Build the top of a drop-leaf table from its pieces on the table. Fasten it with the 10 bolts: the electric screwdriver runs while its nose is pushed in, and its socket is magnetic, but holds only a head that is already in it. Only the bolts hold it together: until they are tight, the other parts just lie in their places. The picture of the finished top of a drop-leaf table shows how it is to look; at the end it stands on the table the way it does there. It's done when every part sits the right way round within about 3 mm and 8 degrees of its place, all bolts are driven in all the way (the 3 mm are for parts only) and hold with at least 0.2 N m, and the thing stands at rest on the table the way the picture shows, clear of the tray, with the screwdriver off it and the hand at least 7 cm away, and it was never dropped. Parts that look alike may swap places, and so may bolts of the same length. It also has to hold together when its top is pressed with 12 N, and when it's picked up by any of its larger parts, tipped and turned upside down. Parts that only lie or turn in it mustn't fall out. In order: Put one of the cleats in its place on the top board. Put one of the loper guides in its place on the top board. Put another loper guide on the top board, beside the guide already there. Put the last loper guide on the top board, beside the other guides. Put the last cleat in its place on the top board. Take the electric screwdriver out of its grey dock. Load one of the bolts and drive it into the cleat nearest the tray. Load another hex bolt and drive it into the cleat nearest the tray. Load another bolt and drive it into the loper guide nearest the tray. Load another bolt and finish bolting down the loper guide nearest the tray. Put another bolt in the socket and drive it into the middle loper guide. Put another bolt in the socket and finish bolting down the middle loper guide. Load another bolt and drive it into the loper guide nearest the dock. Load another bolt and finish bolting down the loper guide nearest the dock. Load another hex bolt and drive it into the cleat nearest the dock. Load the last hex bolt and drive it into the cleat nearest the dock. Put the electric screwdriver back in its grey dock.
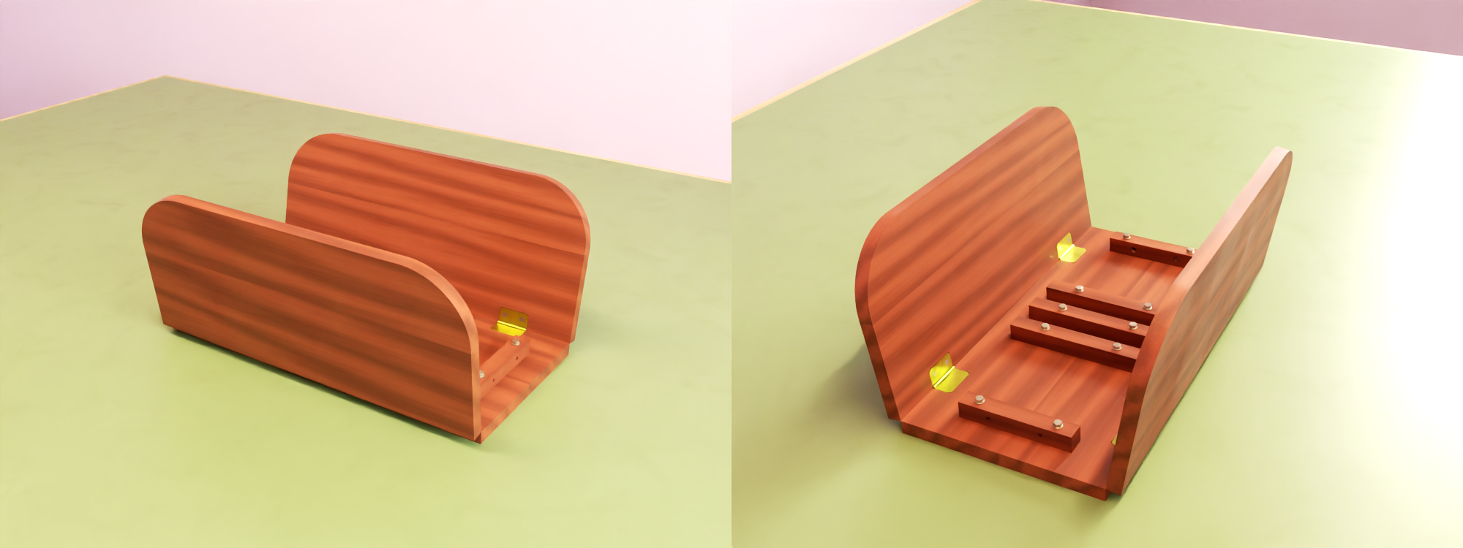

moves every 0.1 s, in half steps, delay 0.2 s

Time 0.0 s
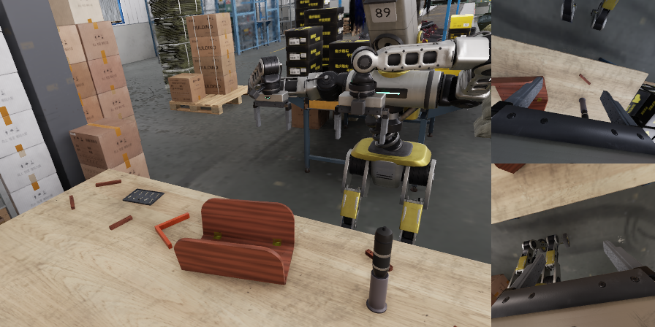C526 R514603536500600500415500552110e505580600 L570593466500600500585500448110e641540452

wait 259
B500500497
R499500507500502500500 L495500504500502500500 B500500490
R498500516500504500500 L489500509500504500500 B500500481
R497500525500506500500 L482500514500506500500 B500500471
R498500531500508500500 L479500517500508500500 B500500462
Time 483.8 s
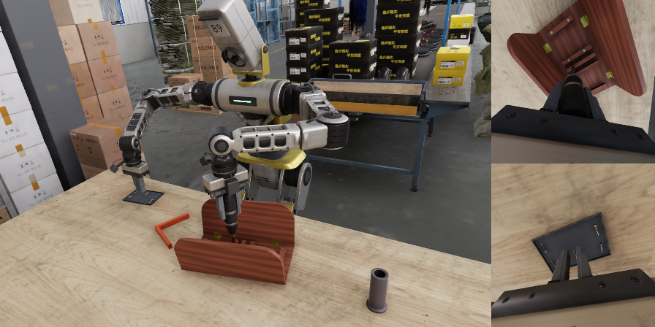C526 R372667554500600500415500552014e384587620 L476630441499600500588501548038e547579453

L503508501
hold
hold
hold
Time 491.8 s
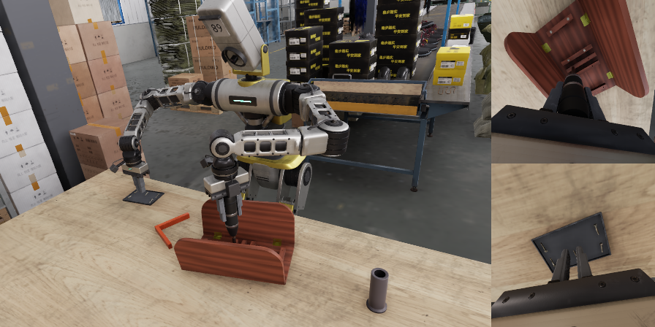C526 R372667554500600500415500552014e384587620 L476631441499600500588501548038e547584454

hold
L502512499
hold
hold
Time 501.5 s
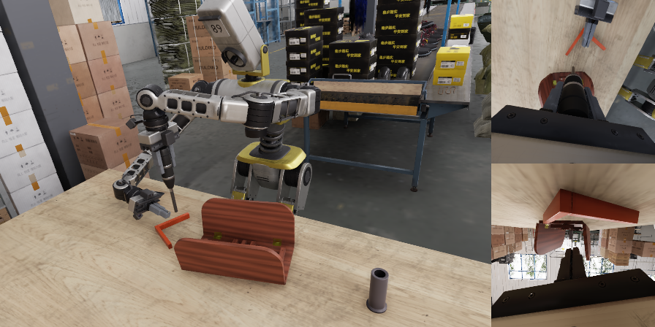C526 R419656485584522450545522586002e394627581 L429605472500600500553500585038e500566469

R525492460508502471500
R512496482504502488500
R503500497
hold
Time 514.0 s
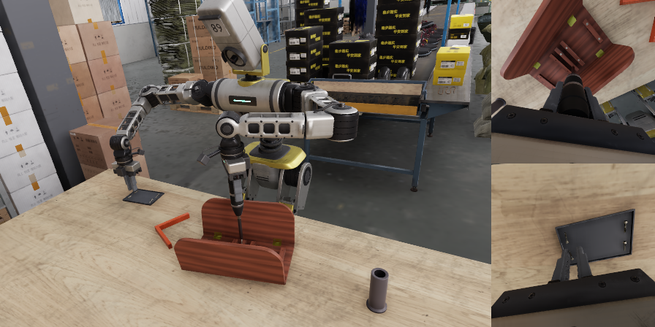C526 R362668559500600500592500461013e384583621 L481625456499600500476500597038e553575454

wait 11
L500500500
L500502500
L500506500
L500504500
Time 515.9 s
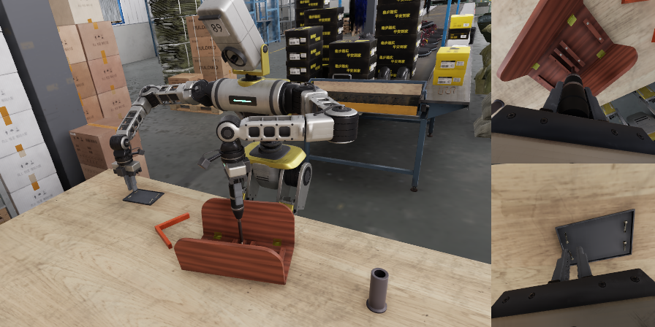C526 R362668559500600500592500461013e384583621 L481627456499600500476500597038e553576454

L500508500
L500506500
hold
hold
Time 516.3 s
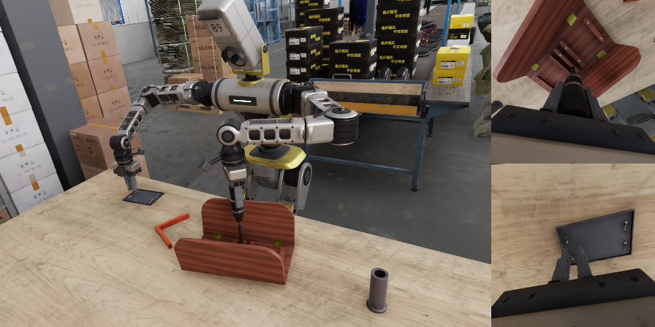C526 R362668559500600500592500461013e384583621 L481630456499600500476500597038e553577454

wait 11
L501504502
L501506502
L503508501
hold
L503508501
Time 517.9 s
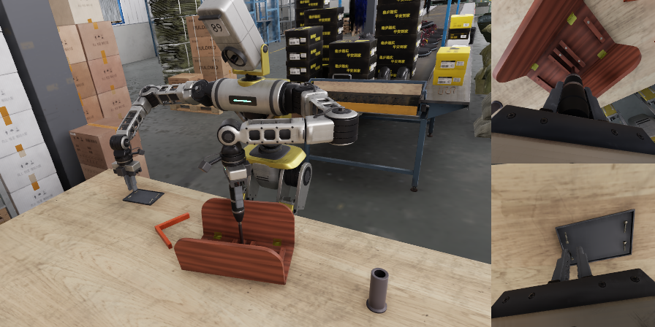C526 R362668559500600500592500461013e384583621 L481630456499600499476500597038e554577454

hold
hold
hold
hold
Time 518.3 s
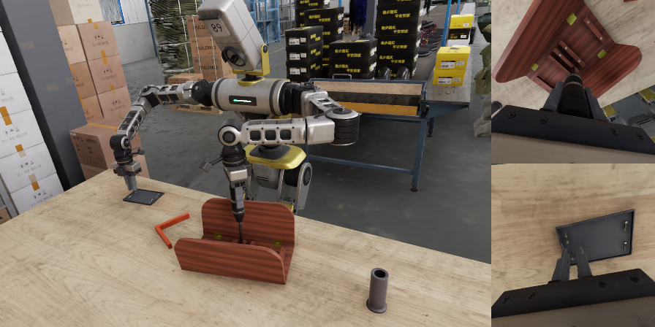C526 R362668559500600500592500461013e384583621 L481630456499600499476501597038e554577454

hold
Le497516499
L503508501
hold
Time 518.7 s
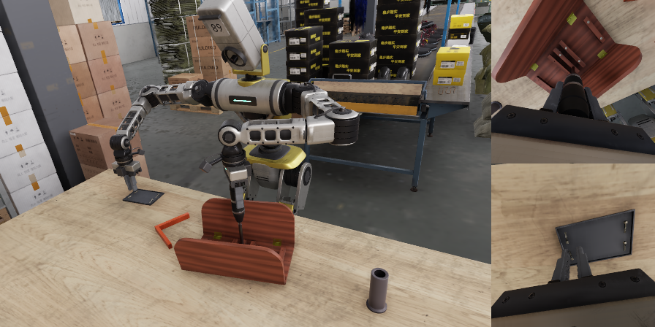C526 R362668559500600500592500461013e384583621 L481630456499600499476500597038e554577454

hold
L500508500
L500510500
hold
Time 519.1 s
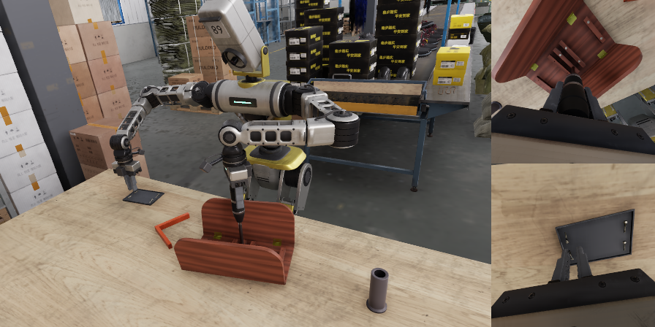C526 R362667559500600500592500461013e384584622 L481631456498600499476501597038e554579454

hold
L503508501
hold
hold
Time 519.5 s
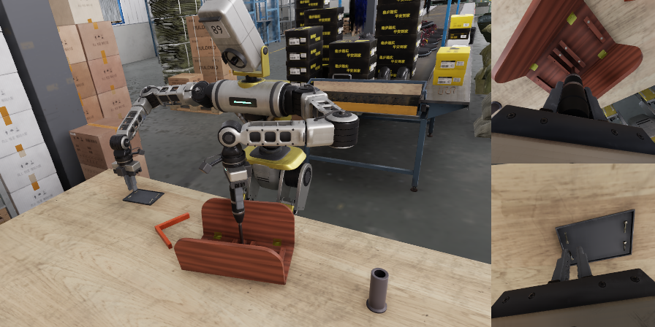C526 R362668559500600500592500461013e384584621 L481631456499600499476501597038e554579454

hold
L502510499
hold
hold
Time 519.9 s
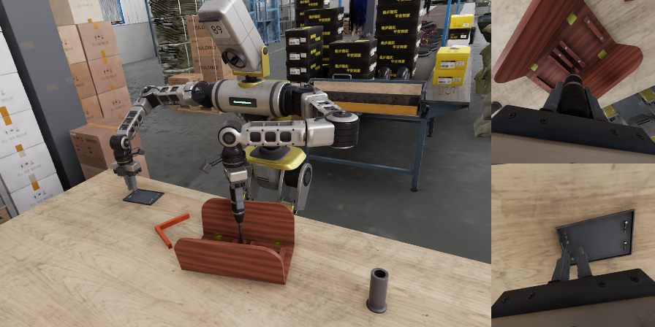C526 R362668559500600500592500461013e384584621 L481631456499600499476501597038e554579454

L501508502
hold
hold
L502508499
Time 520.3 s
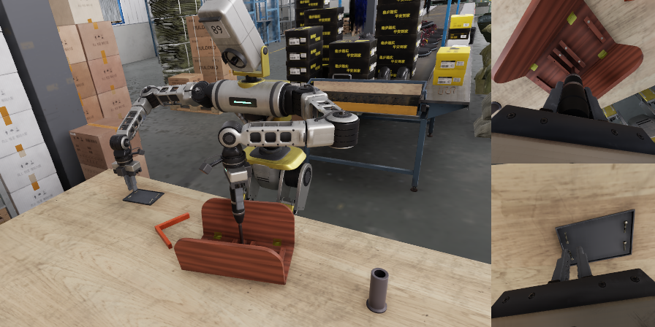C526 R362668559500600500592500461013e384584621 L481631456499600499476501597038e554580454

hold
hold
L503510501
hold
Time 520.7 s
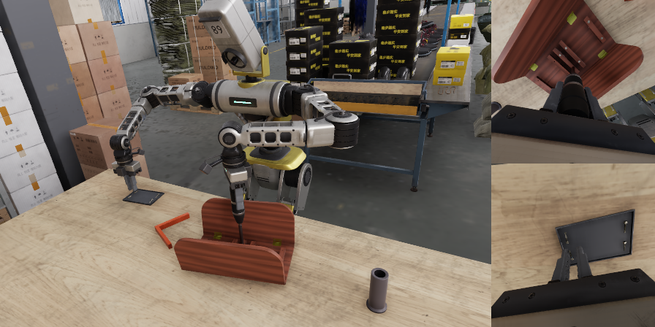C526 R362668559500600500592500461013e384584621 L481631456499600499476500597038e554580454

hold
hold
hold
hold
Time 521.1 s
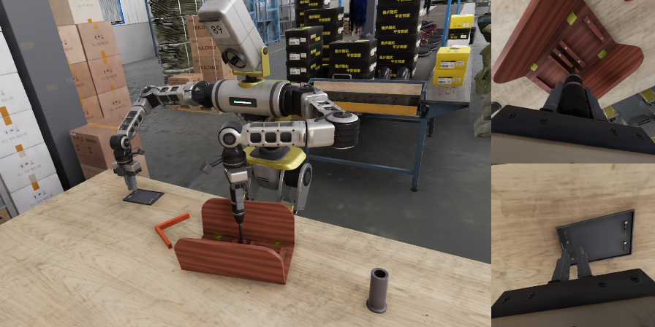C526 R362668559500600500592500461013e384584621 L481632456498600499476501597038e554580454

hold
hold
hold
L500510500
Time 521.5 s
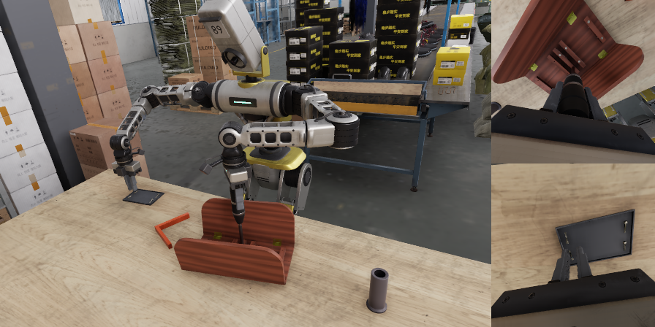C526 R362668559500600500592500461013e384584621 L481632456498600499476501597038e554580454

hold
hold
L503508501
hold
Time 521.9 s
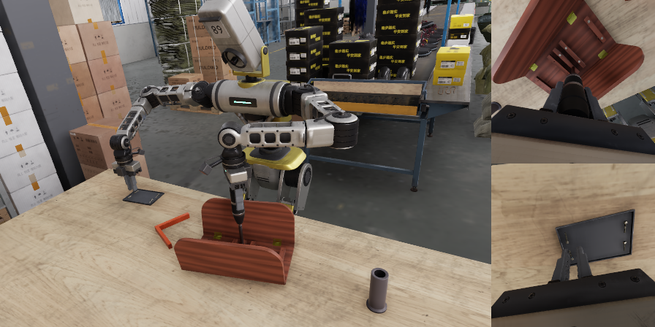C526 R362667559500600500592500461013e384584621 L481632456499600499476501597038e554580454

hold
L503510501
hold
hold
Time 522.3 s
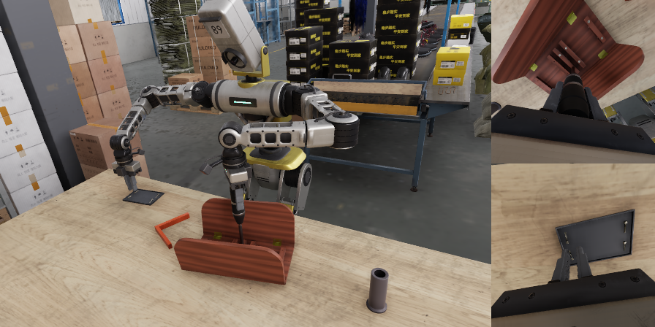C526 R362668559500600500592500461013e384584621 L481632456499600499476501597038e554580454

hold
hold
hold
L500510500
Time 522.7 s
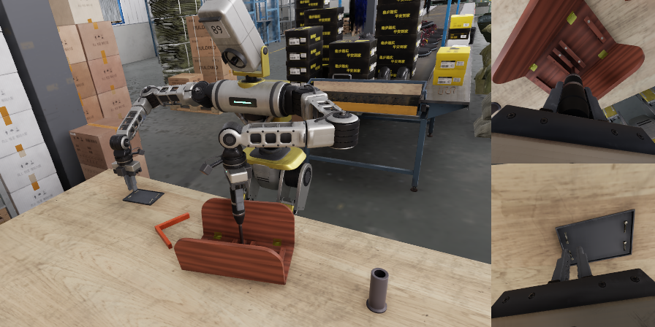C526 R362668559500600500592500461013e384584621 L481632456498600499476501597038e554580454

hold
hold
hold
hold
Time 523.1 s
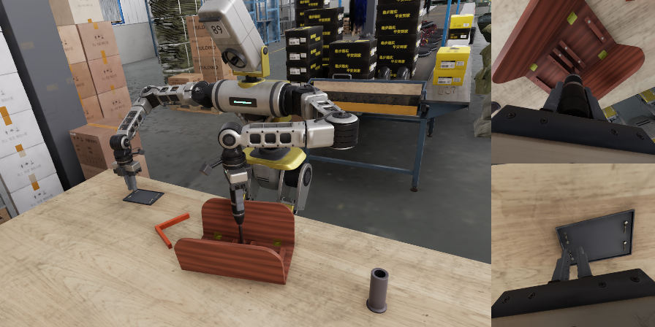C526 R362667559500600500592500461013e384584621 L481632456499600499474500597038e554580454

hold
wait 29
R498504496
R498512490
R496518484
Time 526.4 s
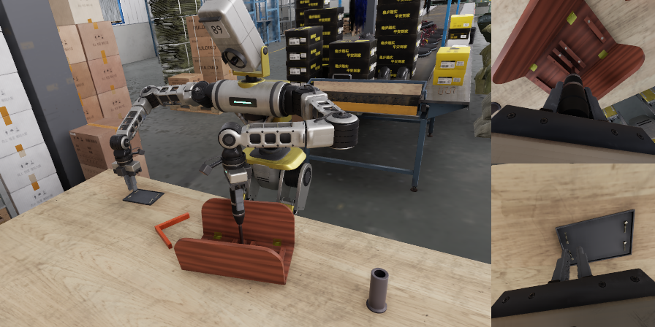C526 R362667559500600500592500461013e384584621 L481632456499600499476501597038e554580454

R495520483
R496520484
R498518490
R499514498
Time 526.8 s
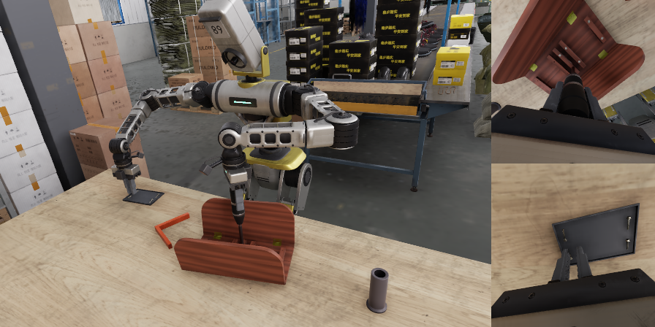C526 R361671556500600500592500461013e383588619 L481632456499600499476501597038e554580454

R500508500
hold
R504504498
R509504496
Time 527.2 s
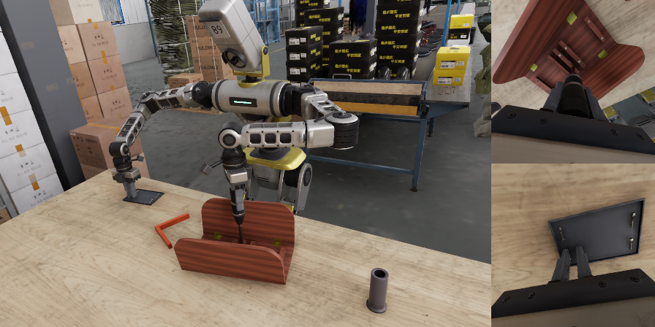C526 R361673555500600500592500461013e383590618 L481632456499600499476501597038e554580454

R511504495
R509504496
R506504498
R504502498
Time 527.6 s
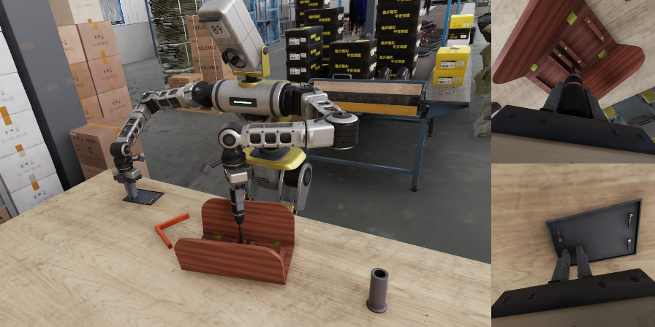C526 R362673555500600500592500461013e383590617 L481632456499600499476501597038e554580454

R502498499
R496494502
R483494507
R478500509
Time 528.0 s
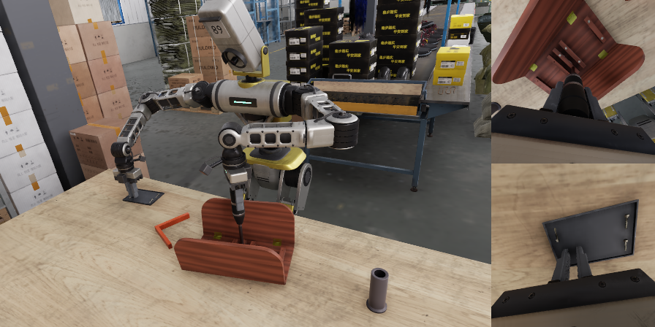C526 R363673554500600500592500461013e383590617 L481632456499600499476501597038e554580454

R485512506
R496518502
hold
hold
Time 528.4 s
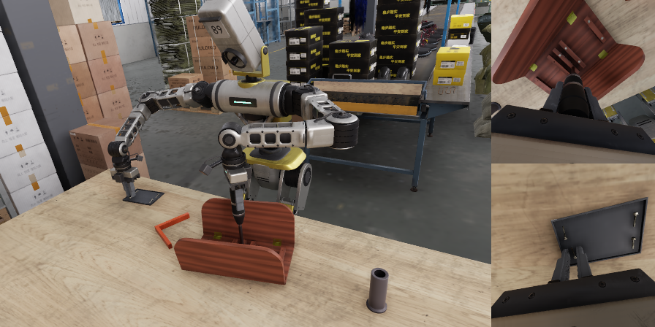C526 R359674556500600500592500461013e383590618 L481632456499600499476501597038e554580454

R499504498500498500487
hold
R502504499500500500500
hold
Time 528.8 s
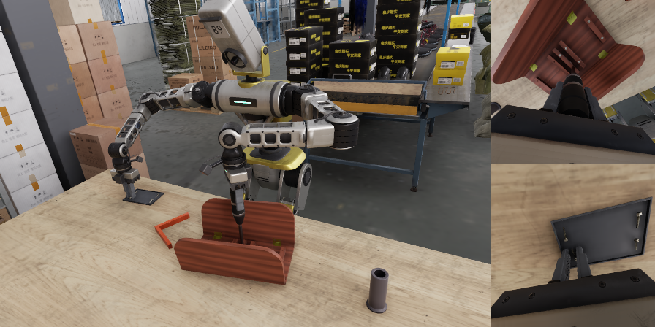C526 R359674556500600500592500462002e383590617 L481632456499600499476501597038e554580454

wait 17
R502502499 L503508501
R501488497 L503500501
R503466497499498498500 L503488501
R518456475494488490500 L503472501
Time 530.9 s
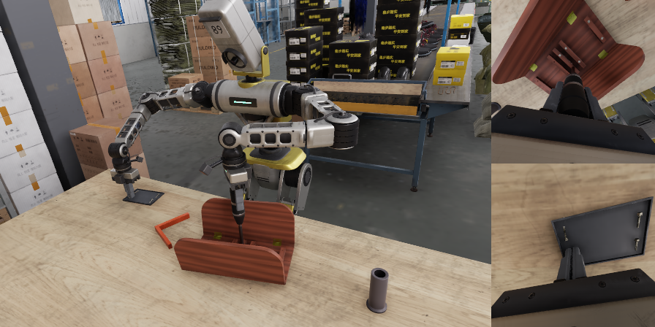C526 R359674556500600500592500462002e383590617 L481632456499600499476501597038e554580454

R542466449485476478500 L501456502
R560478428477466470500 L484444504501508497500
R565486420471462466500 L463446511500516500500
R566490417468462468500 L444454516500522500500
